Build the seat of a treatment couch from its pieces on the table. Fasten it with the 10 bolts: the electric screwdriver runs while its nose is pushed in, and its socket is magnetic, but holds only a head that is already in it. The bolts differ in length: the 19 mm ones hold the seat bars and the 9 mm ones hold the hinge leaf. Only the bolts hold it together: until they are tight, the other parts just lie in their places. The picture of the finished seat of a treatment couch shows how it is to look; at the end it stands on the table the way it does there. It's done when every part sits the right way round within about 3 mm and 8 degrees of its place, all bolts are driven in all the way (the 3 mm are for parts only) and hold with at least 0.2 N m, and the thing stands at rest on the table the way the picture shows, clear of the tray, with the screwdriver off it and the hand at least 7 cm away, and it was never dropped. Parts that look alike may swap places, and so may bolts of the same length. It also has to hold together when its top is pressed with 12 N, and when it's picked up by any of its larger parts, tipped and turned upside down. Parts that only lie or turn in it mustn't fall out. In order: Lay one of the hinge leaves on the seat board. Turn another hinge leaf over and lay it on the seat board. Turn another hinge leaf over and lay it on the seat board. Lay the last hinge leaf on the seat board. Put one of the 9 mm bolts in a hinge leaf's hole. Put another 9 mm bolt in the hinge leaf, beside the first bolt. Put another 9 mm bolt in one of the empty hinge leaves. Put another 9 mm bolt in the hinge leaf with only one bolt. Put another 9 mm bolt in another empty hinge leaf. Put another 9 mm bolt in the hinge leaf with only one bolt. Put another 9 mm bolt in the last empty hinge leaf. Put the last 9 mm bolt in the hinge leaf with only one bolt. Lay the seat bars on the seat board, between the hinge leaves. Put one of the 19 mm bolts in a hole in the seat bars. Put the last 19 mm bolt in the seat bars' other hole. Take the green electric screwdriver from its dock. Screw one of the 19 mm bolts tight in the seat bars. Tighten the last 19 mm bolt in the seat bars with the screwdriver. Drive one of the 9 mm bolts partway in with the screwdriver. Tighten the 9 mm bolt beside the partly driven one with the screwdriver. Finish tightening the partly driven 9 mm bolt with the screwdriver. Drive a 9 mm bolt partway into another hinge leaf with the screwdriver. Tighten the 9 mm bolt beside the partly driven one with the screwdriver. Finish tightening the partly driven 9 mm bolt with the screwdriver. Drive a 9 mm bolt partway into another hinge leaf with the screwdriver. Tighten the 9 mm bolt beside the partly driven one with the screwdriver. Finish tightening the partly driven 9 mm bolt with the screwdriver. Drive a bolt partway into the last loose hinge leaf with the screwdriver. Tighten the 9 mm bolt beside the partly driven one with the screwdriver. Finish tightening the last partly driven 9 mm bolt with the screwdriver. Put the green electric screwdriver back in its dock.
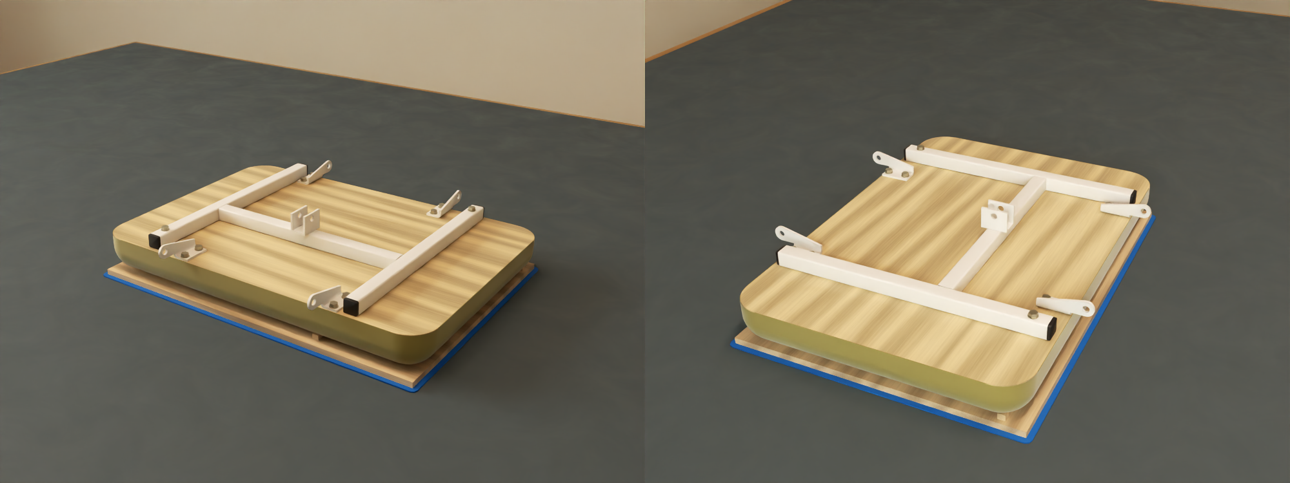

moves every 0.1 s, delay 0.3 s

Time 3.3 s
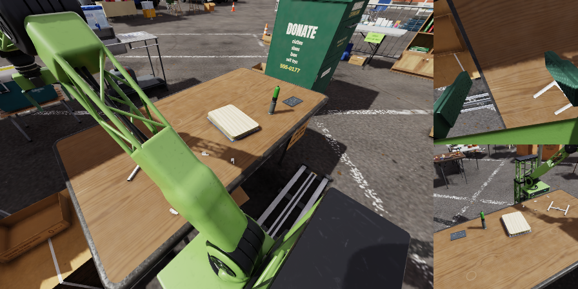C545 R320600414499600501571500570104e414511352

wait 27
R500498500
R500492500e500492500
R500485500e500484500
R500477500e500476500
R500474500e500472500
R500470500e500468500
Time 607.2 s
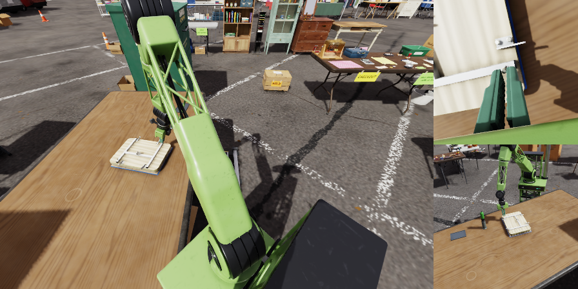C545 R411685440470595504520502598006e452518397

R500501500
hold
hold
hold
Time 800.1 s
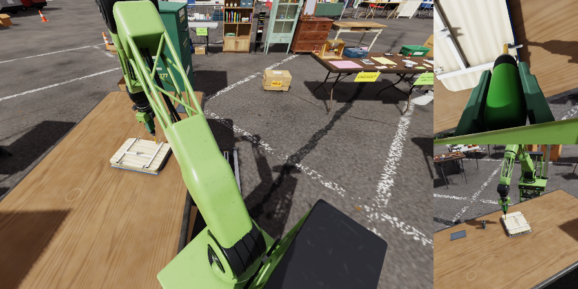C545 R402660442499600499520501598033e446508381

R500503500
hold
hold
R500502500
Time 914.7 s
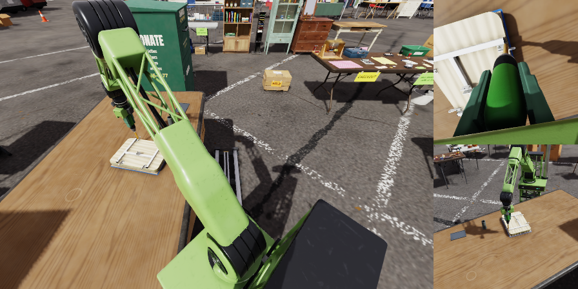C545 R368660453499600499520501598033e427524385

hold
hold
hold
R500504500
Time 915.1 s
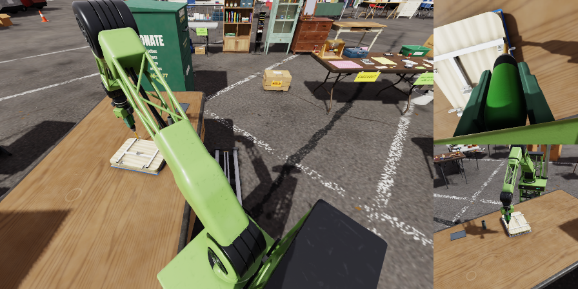C545 R368660453499600499520501598033e427524385

hold
hold
hold
hold
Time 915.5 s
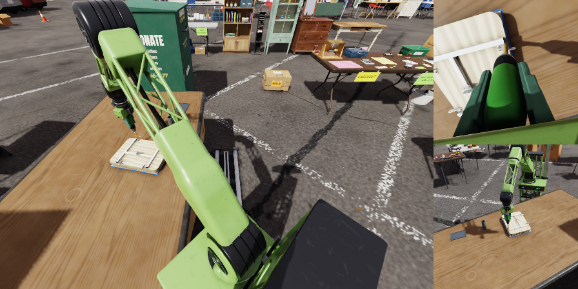C545 R368661453499600499520501598033e427524385

hold
hold
hold
hold
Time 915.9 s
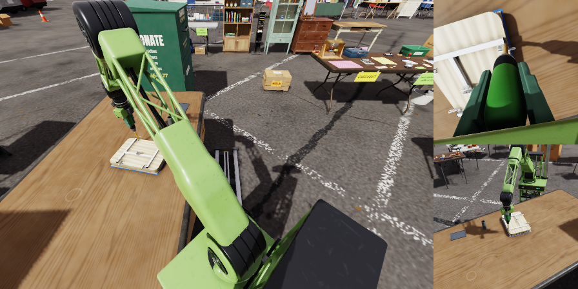C545 R368661453499600499520501598033e427524385

hold
R500504500
hold
hold
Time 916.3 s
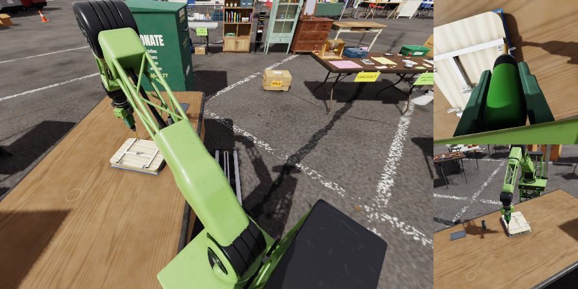C545 R368661453499600499520501598033e427524385

hold
hold
hold
hold
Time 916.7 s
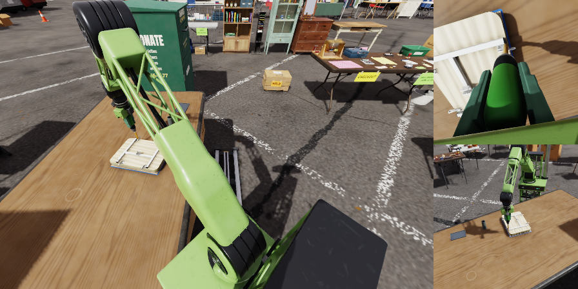C545 R368661453499600499520501598033e427524385

hold
R500504500
hold
hold
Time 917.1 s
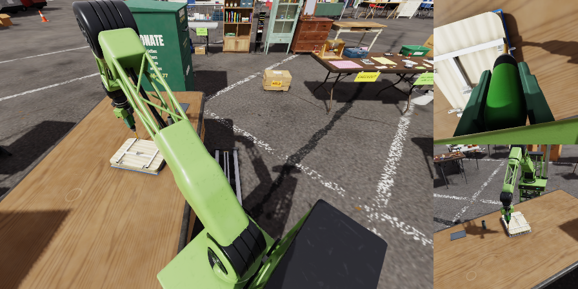C545 R368661453499600499520501598033e427524385

hold
hold
hold
hold
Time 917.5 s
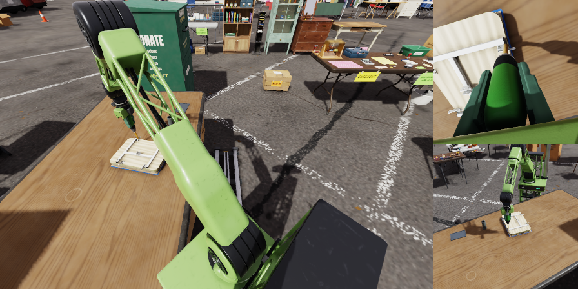C545 R368661453499600499520501598033e427524385

hold
hold
hold
hold
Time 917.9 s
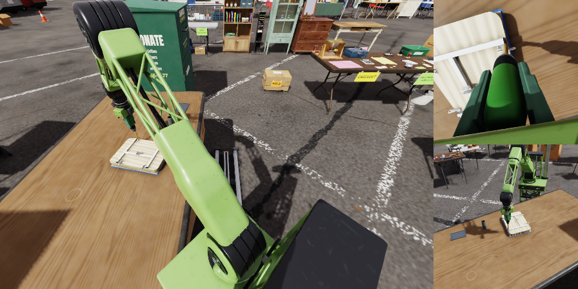C545 R368661453499600499520501598033e427524385

hold
hold
hold
hold
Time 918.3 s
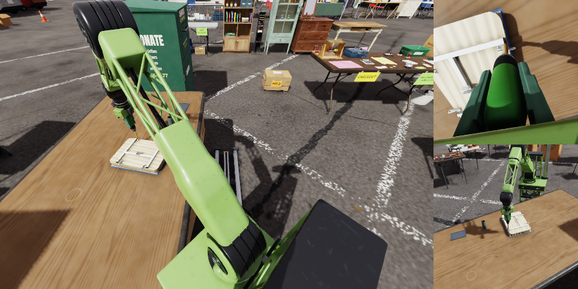C545 R368661453499600499520501598033e427524385

R500503500
R500501500
R500500500
hold
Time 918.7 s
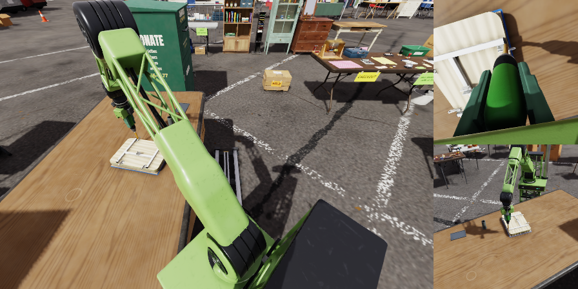C545 R368661453499600499520501598033e427524385

R500501500
hold
hold
hold
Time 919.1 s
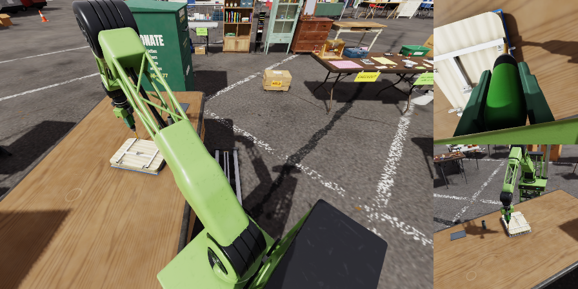C545 R368660453499600499520501598033e427524385

hold
hold
hold
hold
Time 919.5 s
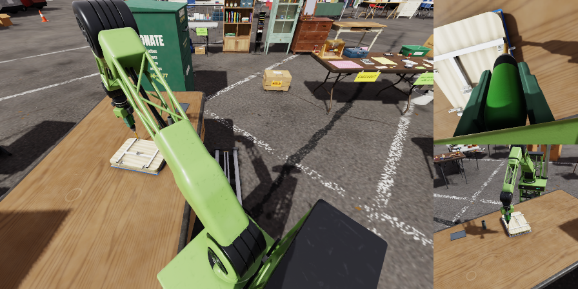C545 R368660453499600499520501598033e427524385

hold
hold
hold
hold
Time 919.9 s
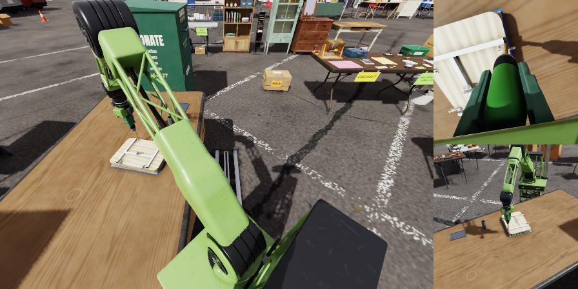C545 R368660453499600499520501598033e427524385

hold
hold
hold
hold
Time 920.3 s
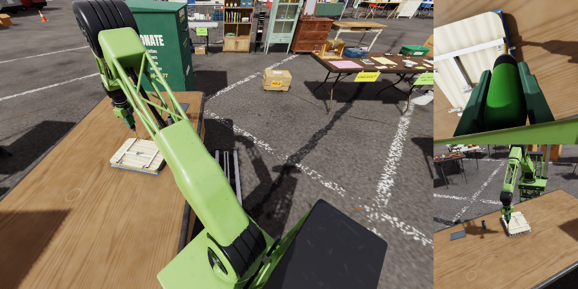C545 R368660453499600499520501598033e427524385

hold
hold
hold
hold
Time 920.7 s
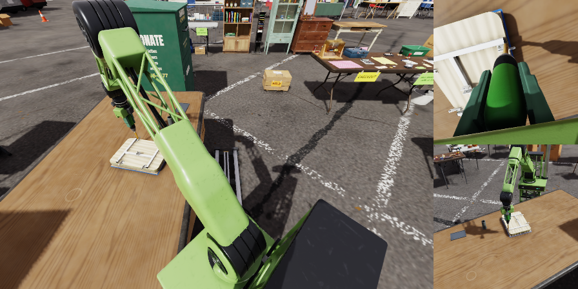C545 R368660453499600499520501598033e427524385

hold
hold
hold
hold
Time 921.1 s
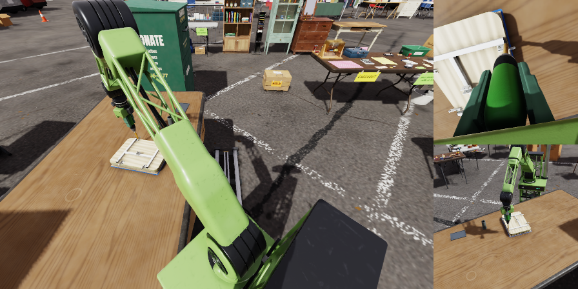C545 R368660453499600499520501598033e427524385

hold
hold
hold
hold
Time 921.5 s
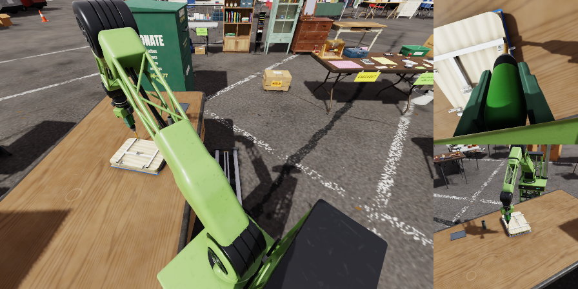C545 R368660453499600499520501598033e427524385

hold
hold
hold
hold
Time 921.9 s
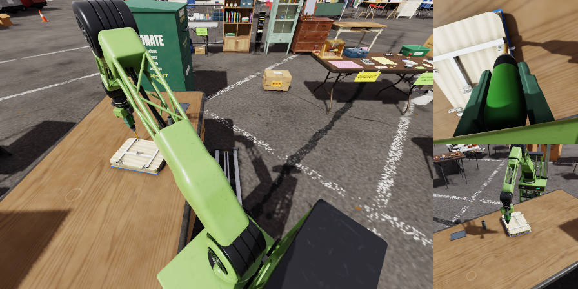C545 R368660453499600499520501598033e427524385

hold
hold
hold
hold
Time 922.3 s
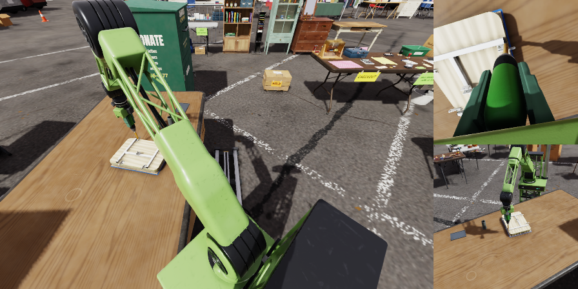C545 R368660453499600499520501598033e427524385

hold
hold
hold
hold
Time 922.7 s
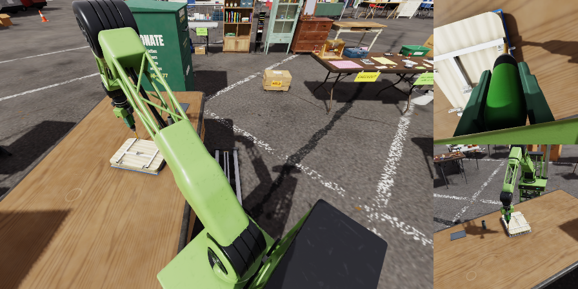C545 R368660453499600499520501598033e427524385

hold
hold
hold
hold
